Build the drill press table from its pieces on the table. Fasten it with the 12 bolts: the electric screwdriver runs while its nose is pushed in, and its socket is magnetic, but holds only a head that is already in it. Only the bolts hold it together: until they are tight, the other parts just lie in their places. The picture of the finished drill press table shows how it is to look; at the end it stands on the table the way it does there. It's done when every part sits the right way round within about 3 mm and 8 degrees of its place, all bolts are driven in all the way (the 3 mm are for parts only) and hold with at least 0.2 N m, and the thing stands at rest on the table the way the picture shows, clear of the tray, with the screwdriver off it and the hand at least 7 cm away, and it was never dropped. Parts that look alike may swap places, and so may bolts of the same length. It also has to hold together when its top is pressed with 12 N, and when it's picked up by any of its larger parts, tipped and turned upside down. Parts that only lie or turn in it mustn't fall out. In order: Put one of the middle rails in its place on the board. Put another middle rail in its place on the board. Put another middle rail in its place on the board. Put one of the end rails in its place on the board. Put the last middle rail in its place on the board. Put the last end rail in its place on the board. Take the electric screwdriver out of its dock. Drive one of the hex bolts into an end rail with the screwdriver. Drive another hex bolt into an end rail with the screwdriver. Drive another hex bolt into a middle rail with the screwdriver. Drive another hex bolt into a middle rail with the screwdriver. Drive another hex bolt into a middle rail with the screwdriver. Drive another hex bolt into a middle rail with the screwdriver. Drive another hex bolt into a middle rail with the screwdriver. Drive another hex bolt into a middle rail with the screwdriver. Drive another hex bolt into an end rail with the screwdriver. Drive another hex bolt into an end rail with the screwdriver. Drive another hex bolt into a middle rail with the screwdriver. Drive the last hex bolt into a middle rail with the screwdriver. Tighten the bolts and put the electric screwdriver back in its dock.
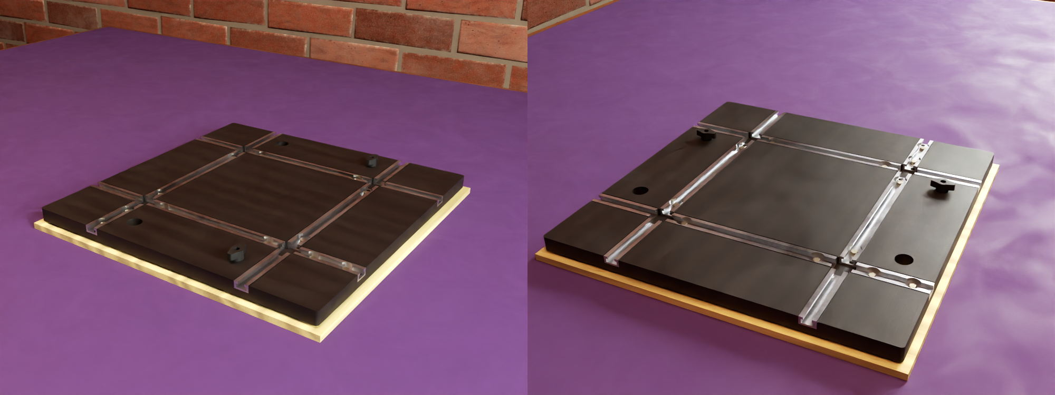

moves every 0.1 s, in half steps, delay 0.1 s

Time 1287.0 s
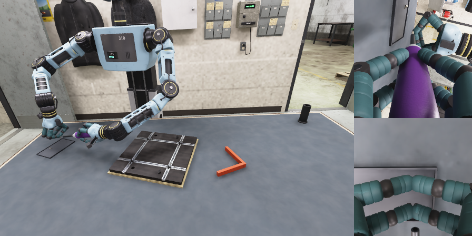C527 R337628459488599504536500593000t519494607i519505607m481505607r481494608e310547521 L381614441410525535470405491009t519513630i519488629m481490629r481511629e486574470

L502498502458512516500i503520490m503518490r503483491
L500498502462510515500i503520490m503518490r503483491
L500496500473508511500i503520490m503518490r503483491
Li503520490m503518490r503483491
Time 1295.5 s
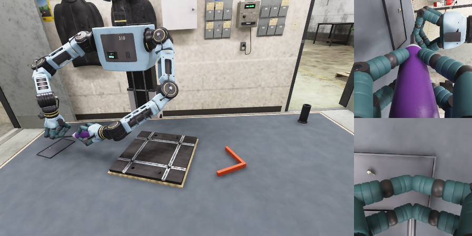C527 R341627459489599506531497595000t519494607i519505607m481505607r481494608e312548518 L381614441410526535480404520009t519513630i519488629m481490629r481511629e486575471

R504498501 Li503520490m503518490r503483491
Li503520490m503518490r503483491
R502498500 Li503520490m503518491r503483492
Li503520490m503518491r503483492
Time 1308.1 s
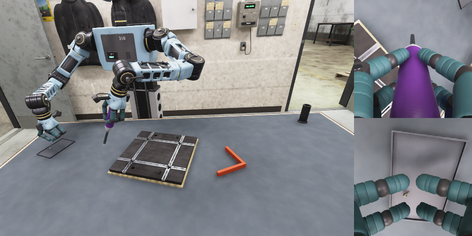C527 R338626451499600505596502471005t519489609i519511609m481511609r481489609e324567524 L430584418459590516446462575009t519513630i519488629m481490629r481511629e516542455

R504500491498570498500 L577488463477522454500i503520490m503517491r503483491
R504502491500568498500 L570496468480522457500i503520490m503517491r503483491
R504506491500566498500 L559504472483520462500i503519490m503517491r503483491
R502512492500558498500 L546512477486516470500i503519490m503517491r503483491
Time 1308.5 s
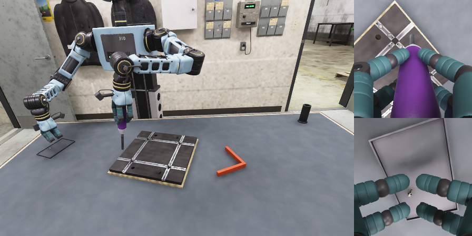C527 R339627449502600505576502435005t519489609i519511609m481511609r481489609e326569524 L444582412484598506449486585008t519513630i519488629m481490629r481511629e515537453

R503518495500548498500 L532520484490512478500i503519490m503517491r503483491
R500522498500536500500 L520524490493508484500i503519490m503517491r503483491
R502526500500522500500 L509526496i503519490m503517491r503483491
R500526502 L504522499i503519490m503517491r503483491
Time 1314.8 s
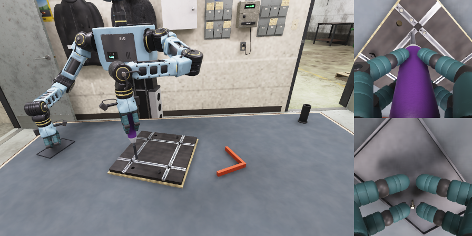C527 R339634447505600505549502413005t519489609i519511609m481511609r481489609e331572522 L451590408500600500456500590008t519513630i519488629m481490629r481511629e514537452

Li503519490m503517491r503482491
Li503519490m503517491r503482491
Li503519490m503517491r503482491
Li503519490m503517491r503482491
Li503519490m503517491r503482491
Li503519490m504517491r503482491
Li503519490m504517491r504482491
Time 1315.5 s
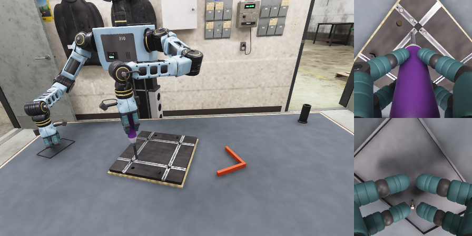C527 R339634447505600505549502413005t519489609i519511609m481511609r481489609e331572522 L451590408500600500456500590008t519513630i519488629m481490629r481511629e514537452

Li504519490m504517491r504482491
Li504519490m504517491r504482491
Li504519490m504517491r504482491
Li504519490m504517491r504482491
Li504519490m504517491r504482491
Li504519490m504517491r504482491
Li504519490m504517491r504482491
Li504519490m504517491r504482491
Li504519490m504517491r504482491
Li504519490m504517491r504482491
Li504519490m504517491r504482491
Li504519490m504517491r504482491
Li504519490m504517491r504482491
Li504519490m504517491r504482491
Li504519490m504517491r504482491
Li504519490m504517491r504482491
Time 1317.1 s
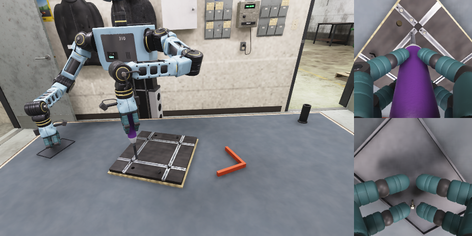C527 R339634447505600505549502413005t519489609i519511609m481511609r481489609e331572522 L451590408500600500456500590008t519513630i519488629m481490629r481511629e514537452

R500500502 Li504519490m504517491r504482491
R498504502498500500500 L500498500i504519490m504517491r504482491
R498510502 L498502498i504519490m504517491r504482491
R496512501 L496504497i504519490m504517491r504482491
R498512502 L498506500i504519490m504517491r504482491
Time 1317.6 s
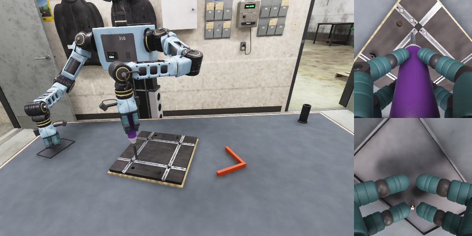C527 R339635447505600504549501413005t519489609i519511609m481511609r481489609e331572523 L451590407500600500456500590008t519513630i519488629m481490629r481511629e514537452

R500508502 L498504502i504519490m504517491r504482491
R500506502 L500504502i504519490m504517491r504482491
Rt500502498i500497498m500497498r500503498 Li504519490m504517491r504482491
L502500502i504519490m504517491r504482491
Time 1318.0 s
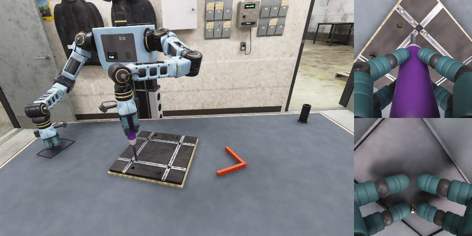C527 R338636447505600504549501413005t519489609i519511609m481511609r481489609e331573522 L450592407500600500456500590008t519513630i519488629m481490629r481511629e513538452

Rt500502499i500497498m500497498r500503498 L501500504i504519490m504517491r504482491
Rt500502500i500498499m500498499r500503499 Li504519490m504517491r504482491
Ri500498499 L502500502i504519490m504517491r504482491
Rm500498500 L500502502i504519490m504517491r504482491
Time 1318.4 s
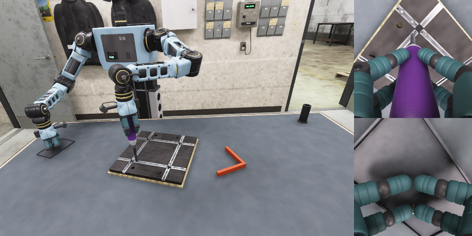C527 R338637447505600504549501413000t519491608i519508607m481508607r481492607e331573522 L450592407500600500456500590008t519513630i519488629m481490629r481511629e513538452

Rt500501500i500498500r500502500 L500502502i504519490m504517491r504482491
Rm500498500 L499502504i504519490m504517491r504482491
Rt500502500i500498500 L499500504i504519490m504517491r504482491
Rt500502499 L500500502i504519490m504517491r504482491
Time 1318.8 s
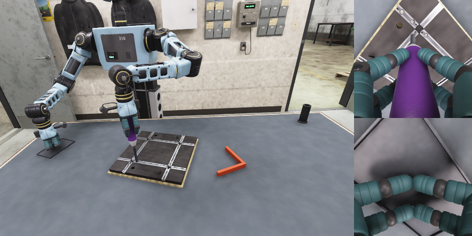C527 R338637447505600504549501413000t519492608i519507607m481507607r481494607e331573522 L450593407500600500456500590008t519513630i519488629m481490629r481511629e513539452

Ri500498499m500498499r500502499 Li504519490m504517491r504482491
Rt500502499 Li504519490m504517491r504482491
Li504519490m504517491r504482491
L502500502i504519490m504517491r504482491
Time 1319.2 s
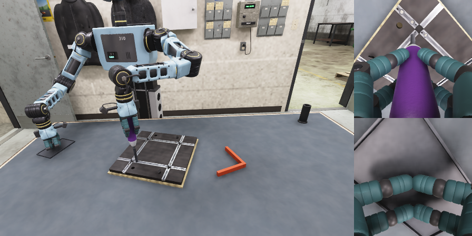C527 R338637447505600504549501413000t519493608i519506608m481506607r481494607e331573522 L450593407500600500456500590008t519513630i519488629m481490629r481511629e513539452

Ri500497499 Li504519490m504517491r504482491
Li504519490m504517491r504482491
L500500502i504519490m504517491r504482491
Li504519490m504517491r504482491
Li504519490m504517491r504482491
Li504519490m504517491r504482490
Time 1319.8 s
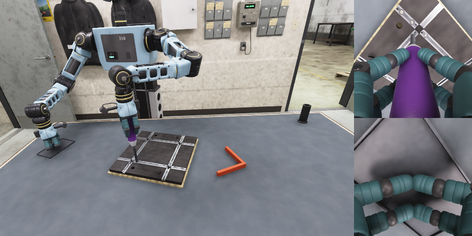C527 R338637447505600504549501413000t519493608i519506608m481506607r481494607e331573522 L450593407500600500456500590008t519513630i519488629m481490629r481511629e513539452

Li504519490m504517491r504482490
Li504519490m504517491r504482490
Li504519490m504517491r504482491
Li504519490m504517491r504482491
Li504519490m504517491r504482491
Lt498489496i504519490m504517491r504482491
Li504519490m504517491r504482491
Li504519490m504517491r504482491
Li504519490m504517491r504482491
Li504519490m504517491r504482491
Li504519490m504517491r504482491
Li504519490m504517491r504482491
Li504519490m504517491r504482491
Li504519490m504517491r504482491
Li504519490m504517491r504482491
Li504519490m504517491r504482491
Lt498489495i504519490m504516491r504482491
Li504519490m504516491r504482491
Li504519490m504517491r504482491
Li504519490m504517491r504482491
Li504519490m504517491r504482491
Li504519490m504517491r504482491
Li504519490m504517491r504482491
Li504519490m504517491r504482491
Li504519490m504517491r504482491
Li504519490m504517491r504482491
Li504519490m504517491r504482491
Li504519490m504517491r504482491
Li504519490m504517491r504482491
Li504519490m504517491r504482491
Li504519490m504517491r504482491
Li504519490m504517491r504482491
Li504519490m504517492r504482491
Rt500504497i500495496m500495497r500505497 Li504519490m504517492r504482491
Rt500506495i500491493m500492494r500508494 L502504502i504519490m504517491r504482491
Rt500507495i500490492m500491493r500509493 L502508502i504519490m504517491r504482491
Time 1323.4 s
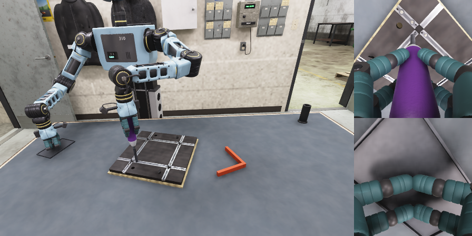C527 R338637447505600504549501413000t519494608i519506608m481506607r481495607e331573522 L450593407500600500456500590008t519513630i519488629m481490629r481511629e513539452

Rm500491493 L502510502i504519490m504517491r504482491
Ri500491493 L500510502i504519490m504517491r504482491
L500510502i504519490m504516492r504482491
L502510502i504519490m504516492r504482491
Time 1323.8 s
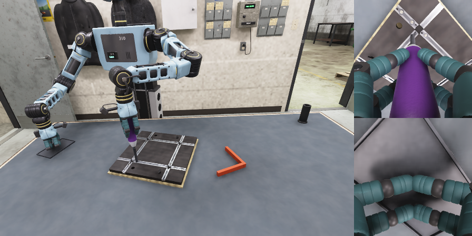C527 R338637447505600504548501413000t519494608i519505607m481505607r481495607e331573522 L450594407500600500456500590008t519513630i519488629m481490629r481511629e513539452

Li504519490m504516492r504482491
Li504519490m504516492r504482491
L502508500i504519491m504516492r504482491
Li504519491m504516492r504482491
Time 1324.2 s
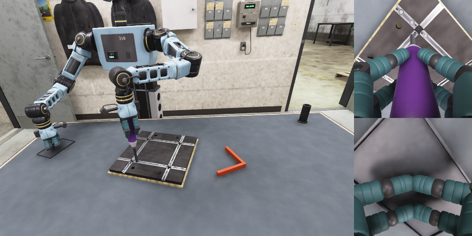C527 R338637447505600504549501413000t519494608i519505607m481505607r481495607e331573522 L450594407500600500456500590008t519513630i519488629m481490629r481511629e513539452

Li504519491m504516492r504482491
R502498500 L500508502i504519490m504516492r504482491
R502494500 Li504519490m504516492r504482491
R502488500 Li504519490m504516492r504482491
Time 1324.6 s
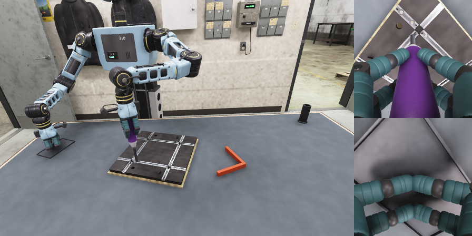C527 R338637447505600504548501413000t519494608i519505607m481505607r481495607e331573522 L450595407500600500456500590008t519513630i519488629m481490629r481511629e513539452

R500482500 Li504519490m504516492r504482491
R500478500 Li504519491m504516492r504482491
R500472500 L502508500i504519490m504516492r504482491
R500470500 Li504519490m504516492r504482491
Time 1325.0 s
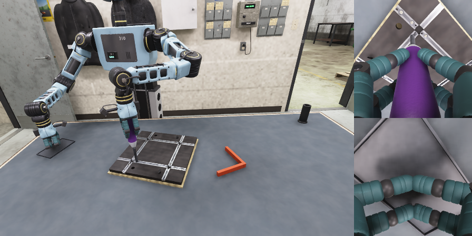C527 R338634447505600504549501413000t519494608i519505607m481505607r481495607e331572522 L450595407500600500456500590008t519513630i519488629m481490629r481511629e513539452

R500470500 Li504519490m504516492r504482491
R502476502 Li504519490m504516492r504482491
Li504519490m504516492r504482491
Li504519490m504516492r504482491
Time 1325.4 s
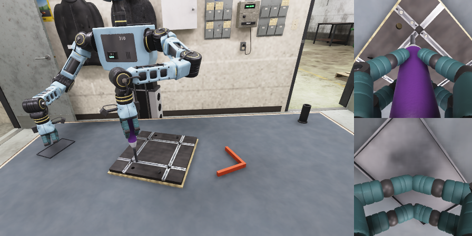C527 R338630447505600504548501413000t519494608i519505607m481505607r481495607e330571523 L450595407500600500456500590008t519513630i519488629m481490629r481511629e513539452

R500498500 Li504519490m504516492r504482491
R500498500 Li504519490m504516492r504482491
Li504519490m504516492r504482491
Li504519490m504516492r504482491
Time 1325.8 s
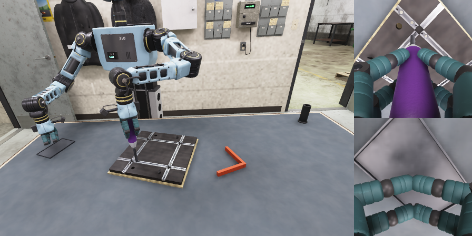C527 R338629447505600504548501413000t519494608i519505607m481505607r481495607e329571523 L450595407500600500456500590008t519513630i519488629m481490629r481511629e513539452

L502506502i504519490m504516492r504482491
Li504519490m504516492r504482491
L504506503i504519490m504516492r504482491
Li504519490m504516492r504482491
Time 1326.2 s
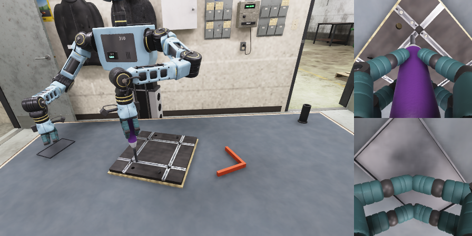C527 R338629447505600504549501413000t519494608i519505607m481505607r481495607e329571523 L450595407500600500456500590008t519513630i519488629m481490629r481511629e513539452

Li504520490m504516492r504481491
Lt499489495i500518492r500483492
Lt500488495
hold
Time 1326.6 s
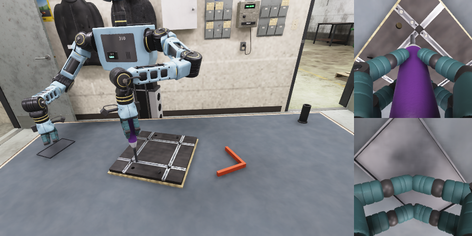C527 R338629447505600504549501413000t519494608i519505607m481505607r481495607e329571523 L450595407500600500456500590008t519512629i519488629m481490629r481511629e513539452

hold
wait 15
Lt498491496i501516493m501514493r501486494
Lt498494498i501511496m501509496r501491497
Lt498497499i501507498m501505498r501495498
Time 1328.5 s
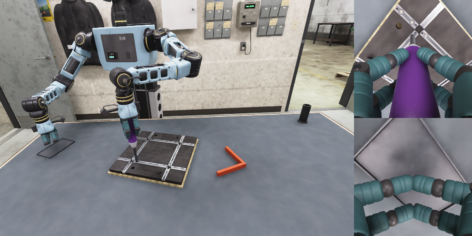C527 R338629447505600504549501413000t519494608i519505607m481505607r481495607e329571523 L450595407500600500456500590008t520512629i519488629m481490629r481511629e513539452

Lt499498499i501504499m501503499r501497499
Lt499499500i501502500m501501500r501499500
Lt499499500i501501500m501500500r501500500
Lt499500500i501500500m501499500r501501500
Lt499500500i501500500m501499500
Li501499501m501498501r501502501
Lt499501500i501499501m501498501r501502501
Li501499501m501498501r501502501
Li501499501m501498501r501502501
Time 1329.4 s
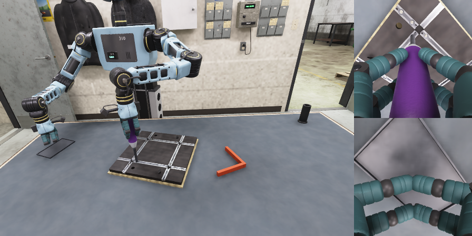C527 R338629447505600504549501413000t519494608i519505607m481505607r481495607e329571523 L450595407500600500456500590011t519514630i519486630m481488629r481513629e513539452

Lt499501501i501498501m501498501r501503501
Lt499497499i501503499m501503499r501498499
Lt499492497i501511496m501510496r501490496
Lt499487494i501519491m501518491r501482492
Li501519491m501518491r501482492
L502504502i501518491m501517491r501483492
L502500502r501483492
L502492502r501483492
L502482500r501483492
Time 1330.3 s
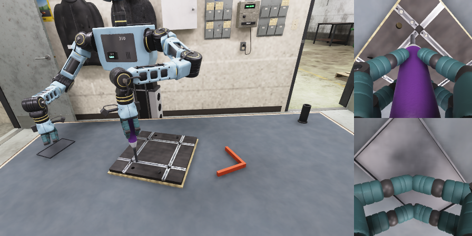C527 R338629447505600504549501413000t519494608i519505607m481505607r481495607e329571523 L450595407500600500456500590008t519512629i519488629m481490628r481511629e513539452

L502470500r501483492e499484496
Re508504500 L500456500r501483492
L500446502i501518492m501517492r501483492
L501452504r501483492
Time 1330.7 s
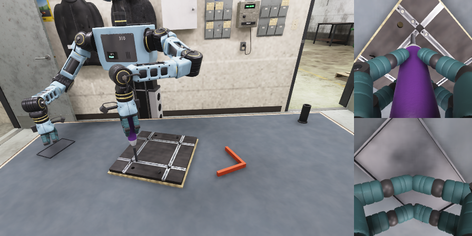C527 R338629446505600504548501413000t519494608i519505607m481505607r481495607e330571523 L451591407500600500456500590008t519513629i519488629m481490628r481512629e513537452

L502462502m501517491r501483492
Li501518491m501517491r501483492
Li501518491m501517491r501483492
L500494502i501518491m501517491r501483492
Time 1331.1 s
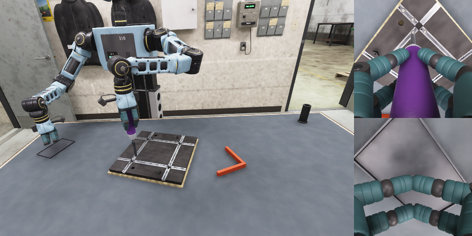C527 R338629447505600504549501413000t519494608i519505607m481505607r481495607e330572523 L451585407500600500456500590008t519513629i519488629m481490629r481512629e514536451

Li501518491m501517491r501483492
Li501518491m501517491r501483492
Li501518491m501517491r501483492
Li501518491m501517491r501483492
Li501518491m501517491r501483492
Li501518491m501517491r501483492
Li501518491m501517491r501483492
Li501518491m501517491r501483492
Li501518491m501517491r501483492
Li501518491m501517491r501483492
Li501518491m501517491r501483492
Li501518491m501517491r501483492
Li501518491m501517491r501483492
Li501518491m501517491r501483492
Li501518491m501517491r501483492
Li501518491m501517491r501483492
Li501518491m501517491r501483492
Li501518491m501517491r501483492
Li501518491m501517491r501483492
Li501518491m501517491r501483492
Li501518491m501517491r501483492
Li501518491m501517491r501483492
Lt499489496i501518491m501517491r501483492
Li501518491m501517491r501483492
Lt499488495i501518491m501517491r501483492
Li501518491m501517491r501483492
Li501518491m501517491r501483492
Li501518491m501517491r501483492
Li501518491m501517491r501483492
Li501518491m501517491r501483492
Li501518491m501517491r501483492
Li501518491m501517491r501483492
Li501518491m501517491r501483492
Li501518491m501517491r501483492
Li501518491m501517491r501483492
Li501518491m501517491r501483492
Li501518491m501517491r501483492
Li501518491m501517491r501483492
Li501518491m501517491r501483492
Li501518491m501517491r501483492
Li501518491m501517491r501483492
Li501518491m501517491r501483492
Li501518491m501517491r501483492
Li501518491m501517491r501483492
Li501518491m501518491r501483492
Li501518491m501518491r501483492
Li501518491m501517491r501483492
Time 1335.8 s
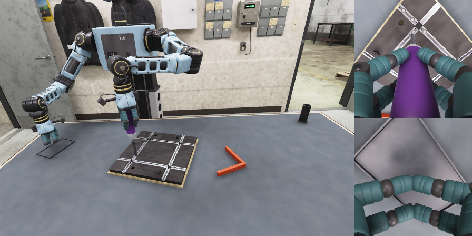C527 R338629447505600504549501413000t519494608i519505607m481505607r481495607e330572523 L451585407500600500456500590008t520512629i519488629m481490629r481512629e514535451

Li501518491m501517491r501483492
Li501518491m501517491r501483492
Li501518491m501517491r501483492
Li501518491m501517491r501483492
Li501518491m501517490r501483492
Li501518491m501517490r501483492
Li501518491m501517491r501483492
Li501518491m501517491r501483492
Li501518491m501517491r501483492
Li501518491m501517491r502483492
Li502518491m501517491r502483492
Li502518491m502517491r502483492
Li502518491m502517491r502483492
Li502518491m502517491r502483492
Li502519491m502517491r502483492
Li502519491m502517491r502483492
Li502518491m502517491r502483492
Li502518491m502517491r502483492
Li502518491m502517491r502483492
Li502518491m502517491r502483492
Li502518491m502517491r502483492
Li502518491m502517491r502483492
Li502518491m502517491r502483492
Li502518491m502517491r502483492
Li502518491m502517491r502483492
R499500504500494500500 L495496505501496504500i502518491m502517491r502483492
R499500504500488500500 L488494508502492509500i502518491m502517491r502483492
R499500506500476502500 L479494514507482516500i502518491m502517491r502483492
R500498508500464502500 L470494518510476520500i502518491m502517491r502483492
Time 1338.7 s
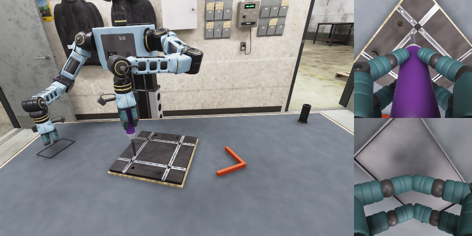C527 R338629447505600504551501414000t519494608i519505607m481505607r481495607e330572523 L450585407498600501454499589008t520512629i519488629m481490629r481512629e514536451

R500498510500450500500 L458496526517466528500i502518491m502517491r502483492
R499498512498440500500 L451496531521460535500i502518491m502517491r502483492
R499498514498432500500 L444498535525454538500i502519491m502517491r502483492
R499496514500430500500 L439502536528452541500i502519491m502517491r502483492e510522512
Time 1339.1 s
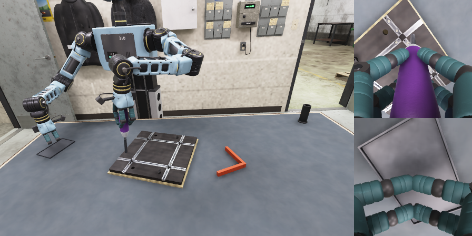C527 R338629448503600505571501429000t519494608i519505607m481505607r481495607e328570523 L443584411484598507441484579008t520512629i519488629m481490629r481512629e514538452

R501496515500428500500 L437508538533452540500i502518491m502517491r502483492
R499496514500428500500 L435514539537454538500i502518491m502517491r502483493
R499496514500428500500 L430520541539456537500i502519491m502517491r502483493
R499496514500428500500 L428528542541458537500i502519491m502517491r502483492
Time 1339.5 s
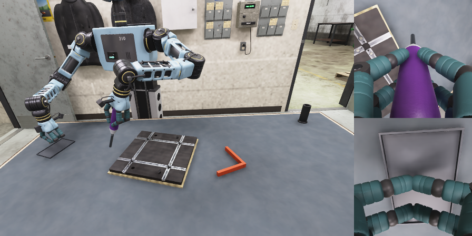C527 R339629450501600505593501464000t519494608i519505607m481505607r481495607e325568524 L432586417459590516429458556008t520512629i519488629m481490629r481512629e516542455

R499496514500428500500 L423536543546460536500t498489495i502519491m502517491r502483492
R499496514502426500500 L423542543548460535500i502519491m502517491r502483492
R499496514502426500500 L421546545550464533500i502519491m502517491r502483492
R497496514500428500500 L419550546552466533500i502518491m502517491r502483492
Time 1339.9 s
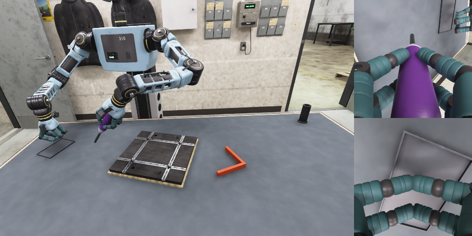C527 R338628453499600505600501505000t519494608i519505607m481505607r481495607e322566525 L419591423438574525430433525008t519512629i519488629m481490629r481511629e514550458

R499498514500428498500 L416554550553468531500i502518491m502517491r502483492
R499500514500428498500 L412560549555470532500i502519491m502517491r502483492
R499498514500428500500 L410564549555474530500i502519491m502517491r502483492
R499498514500428500500 L411566547553478528500i502519491m502517491r502483492
